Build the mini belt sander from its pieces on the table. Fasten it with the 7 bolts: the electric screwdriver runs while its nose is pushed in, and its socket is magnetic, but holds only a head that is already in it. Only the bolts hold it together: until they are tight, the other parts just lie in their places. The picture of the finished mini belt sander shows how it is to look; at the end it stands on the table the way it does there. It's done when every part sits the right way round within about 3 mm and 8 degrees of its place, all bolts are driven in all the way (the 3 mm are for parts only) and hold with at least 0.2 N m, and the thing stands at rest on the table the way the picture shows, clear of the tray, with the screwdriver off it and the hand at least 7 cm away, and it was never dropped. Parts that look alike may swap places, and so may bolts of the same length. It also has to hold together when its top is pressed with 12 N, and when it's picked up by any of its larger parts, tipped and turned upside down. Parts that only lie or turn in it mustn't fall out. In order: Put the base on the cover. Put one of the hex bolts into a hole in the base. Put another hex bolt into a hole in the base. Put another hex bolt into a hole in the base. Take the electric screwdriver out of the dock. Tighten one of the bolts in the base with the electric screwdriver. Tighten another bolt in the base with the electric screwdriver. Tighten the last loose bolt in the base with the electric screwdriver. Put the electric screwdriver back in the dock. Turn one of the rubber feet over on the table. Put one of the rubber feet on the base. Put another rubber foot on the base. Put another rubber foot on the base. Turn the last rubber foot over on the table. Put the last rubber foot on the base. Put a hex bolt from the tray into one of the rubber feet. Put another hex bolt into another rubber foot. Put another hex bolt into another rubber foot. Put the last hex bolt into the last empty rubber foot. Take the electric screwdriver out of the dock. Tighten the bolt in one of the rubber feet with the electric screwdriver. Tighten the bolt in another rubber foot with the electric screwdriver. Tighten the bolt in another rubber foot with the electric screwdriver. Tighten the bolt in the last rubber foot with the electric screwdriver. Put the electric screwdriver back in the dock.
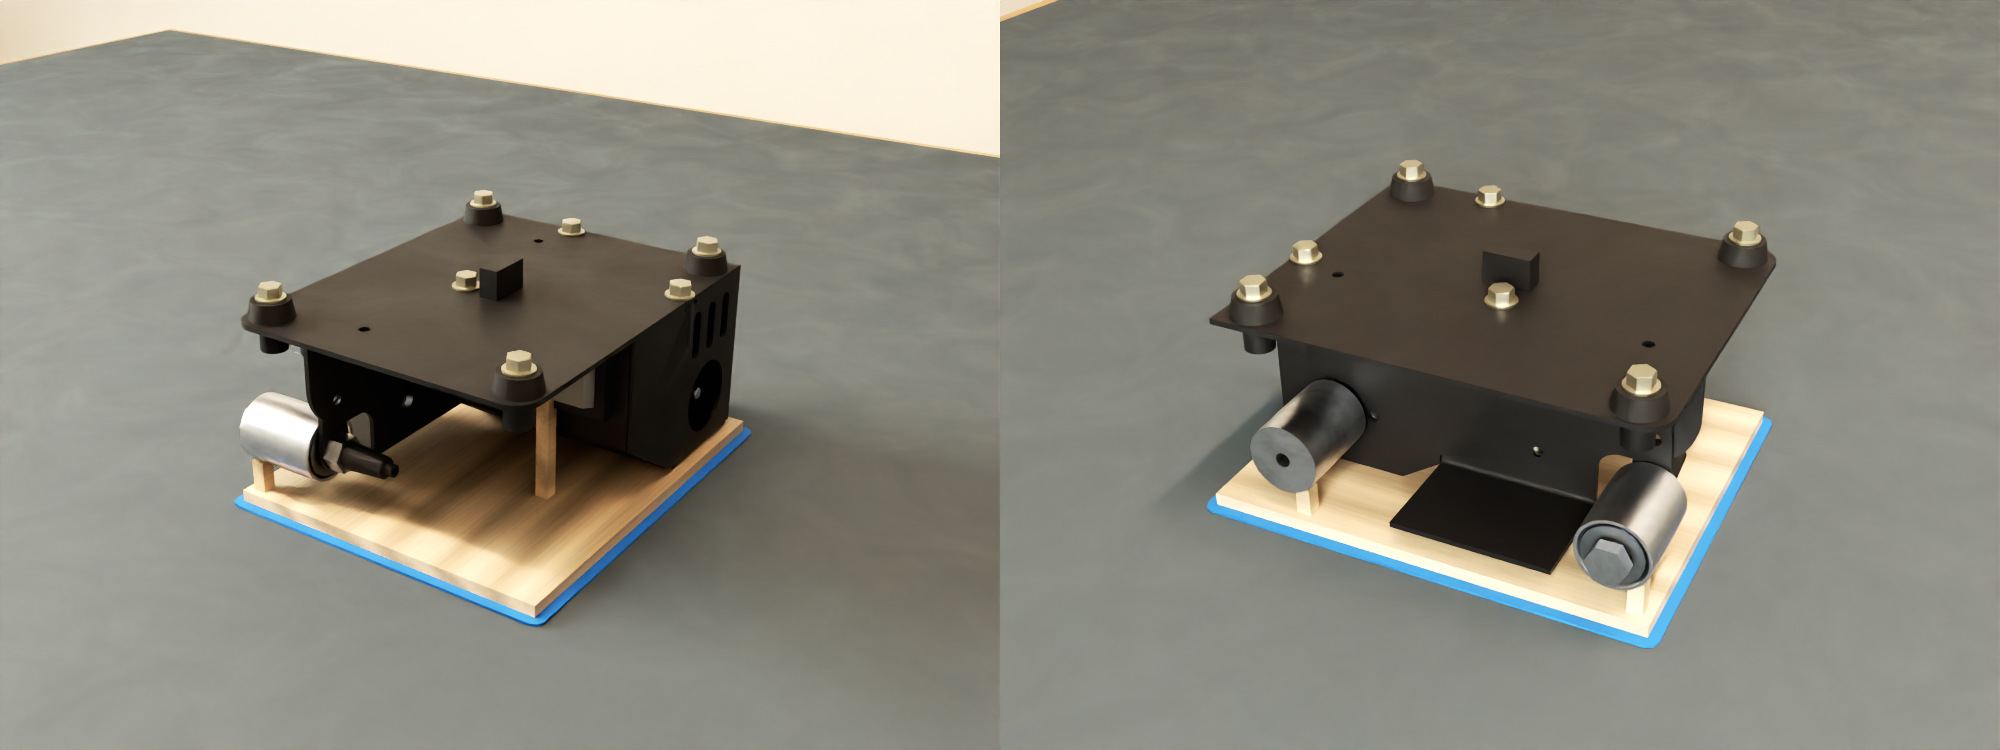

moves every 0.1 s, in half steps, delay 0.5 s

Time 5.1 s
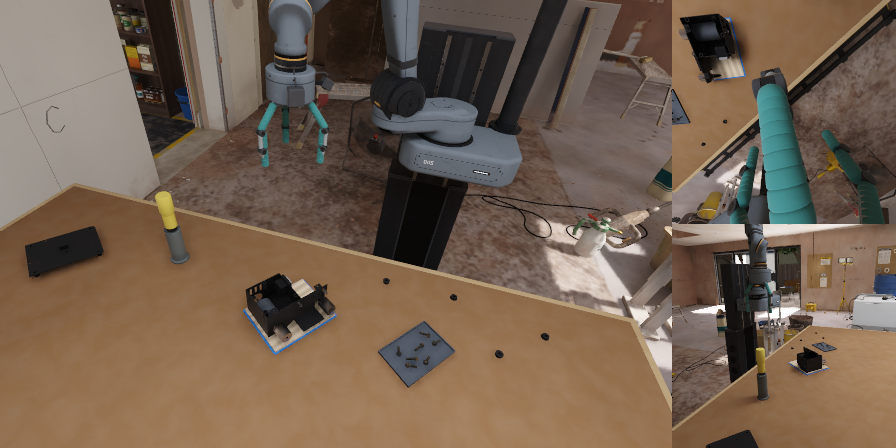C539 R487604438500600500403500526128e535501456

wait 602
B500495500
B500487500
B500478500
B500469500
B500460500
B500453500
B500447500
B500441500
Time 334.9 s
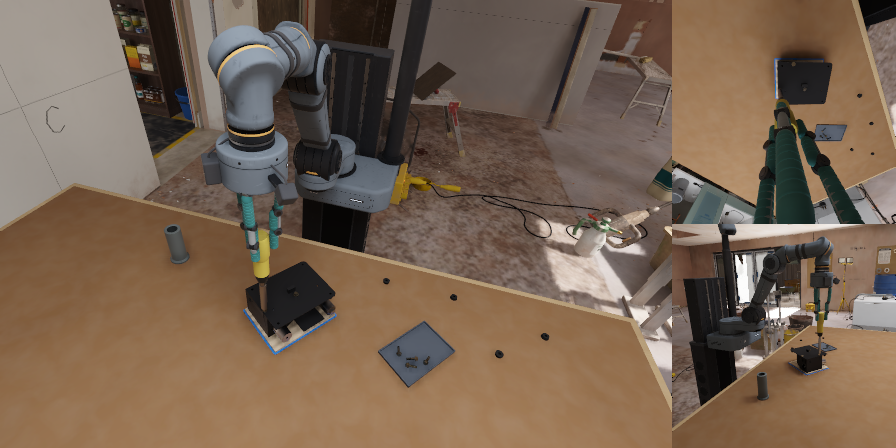C539 R480610367499600501514499599034e494549422

hold
hold
hold
hold
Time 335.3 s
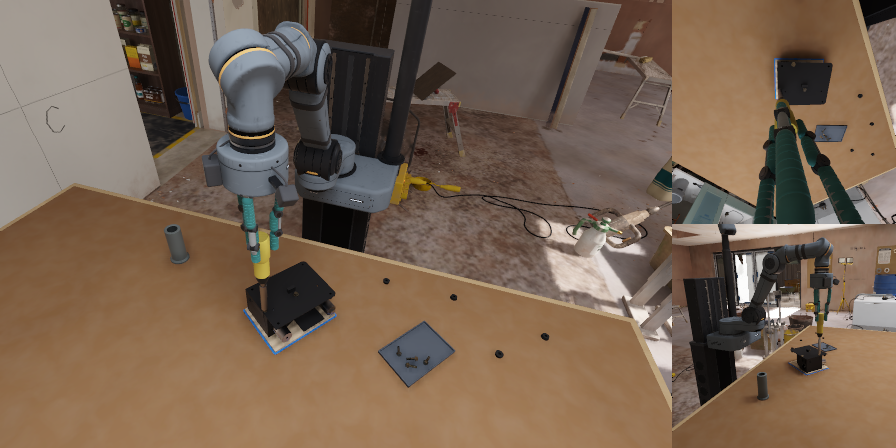C539 R480610367499600501514499599034e494548422

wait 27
R499500502
hold
R500500500
R502502501
hold
R500500500
hold
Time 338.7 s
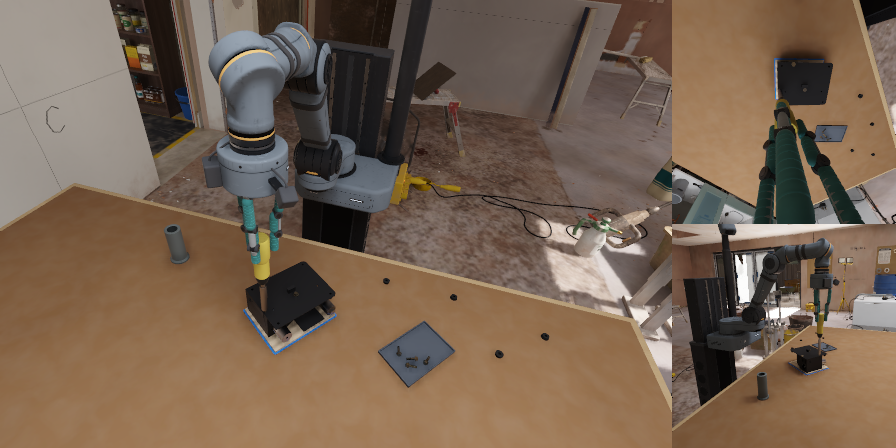C539 R480611367499600501514499599034e494548422

hold
Re509500501
hold
hold
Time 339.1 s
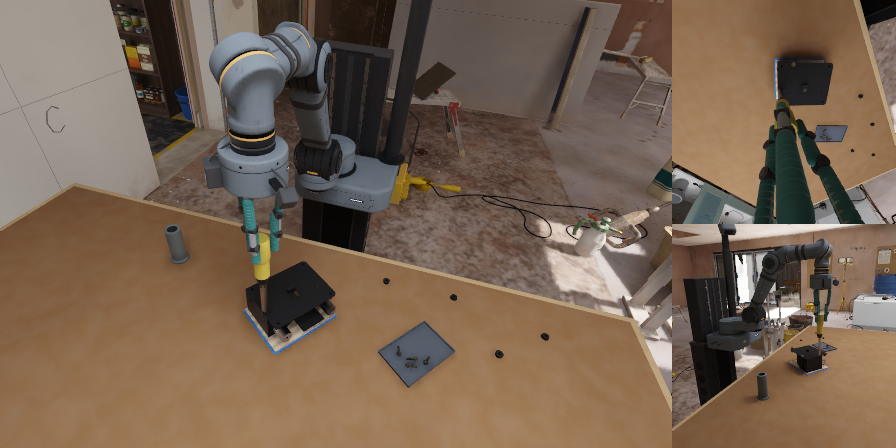C539 R480611367499600500514500599034e495548423

hold
hold
hold
hold
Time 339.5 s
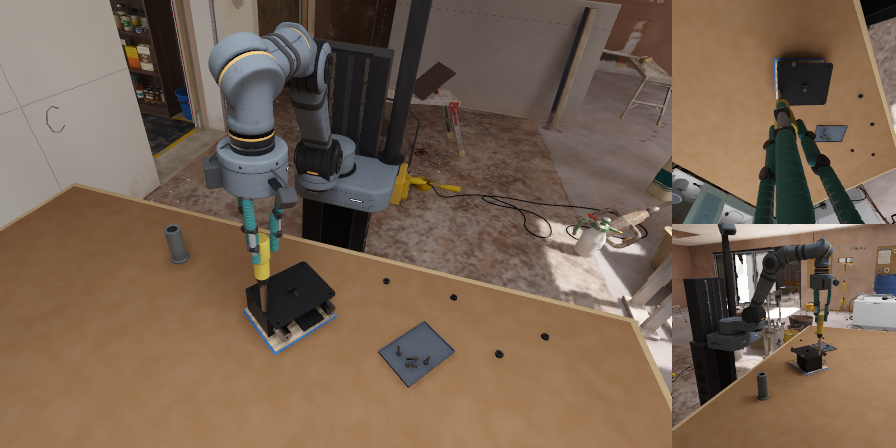C539 R480611367500600500514500599034e495548422

hold
hold
hold
hold
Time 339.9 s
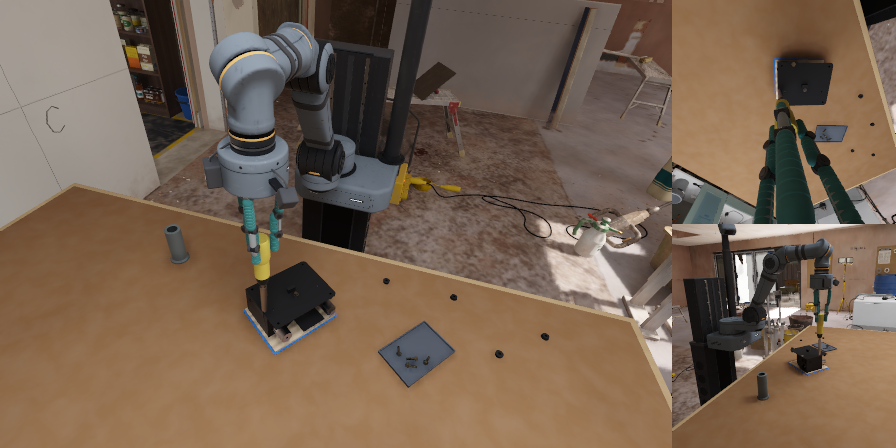C539 R480611367500600501514500599034e495548422

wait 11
R500502500
R500504500
R500508500
R500510500
hold
R501506498
hold
R500508500
R500508500
hold
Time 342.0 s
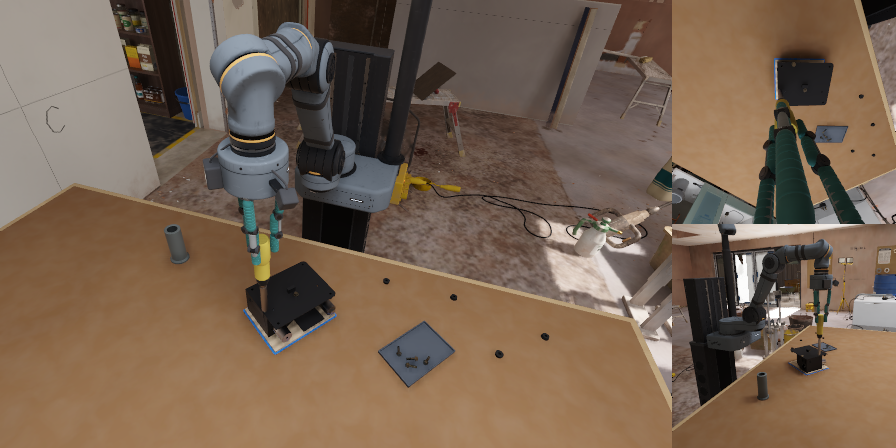C539 R480612367499600500514500599034e496548423

R500508500
R498508499
R498508499
hold
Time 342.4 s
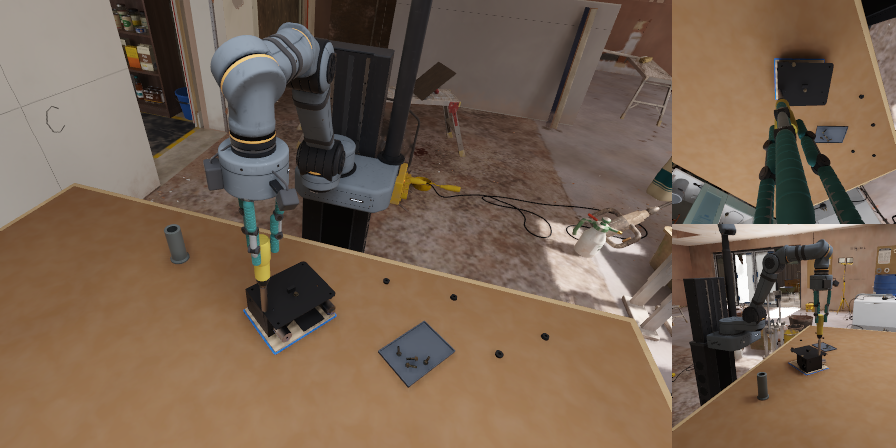C539 R480612367499600500514500599034e496548422

hold
hold
R500508500
hold
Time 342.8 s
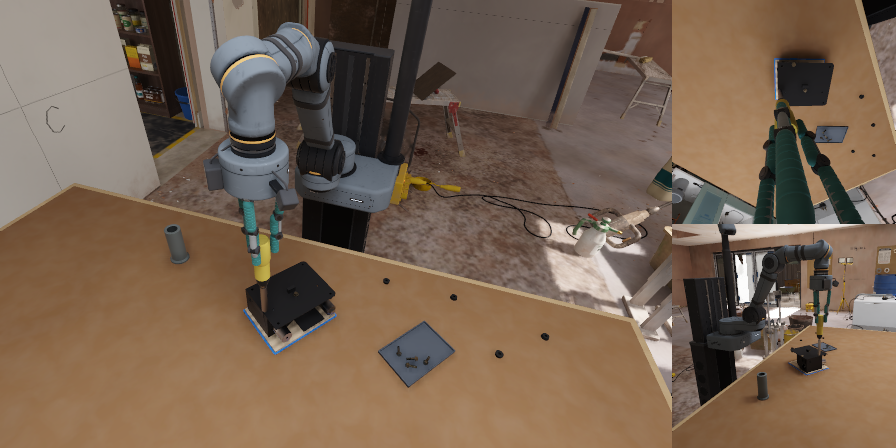C539 R480612367500600500514500599034e496548423

R500508500
hold
R501510498
hold
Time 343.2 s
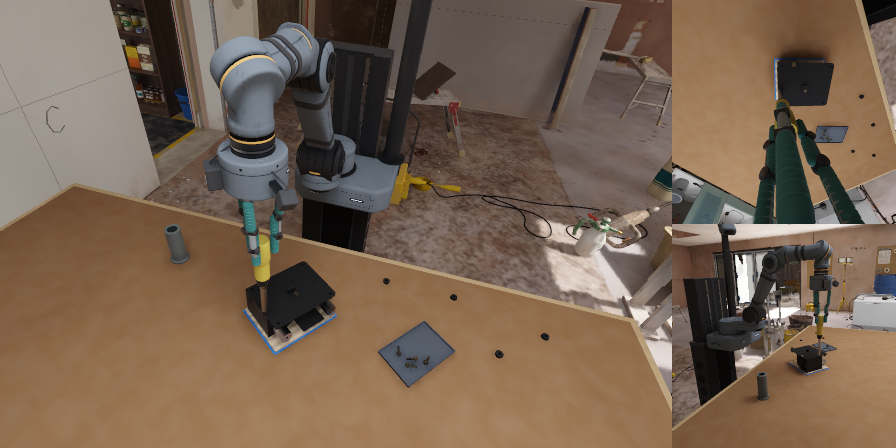C539 R480612367500600500514500599034e496548423

hold
hold
hold
hold
